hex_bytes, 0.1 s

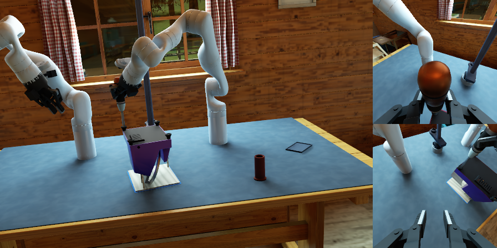R -511 267 1318, 31 88 37, 89 -12 -44, 33. L -286 256 1436, -49 56 67, 81 1 59, 35. Camera 599, -2 27 96, 100 8 0

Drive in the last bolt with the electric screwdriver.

8008008008008008009C280F7FC7FA800800800FBC
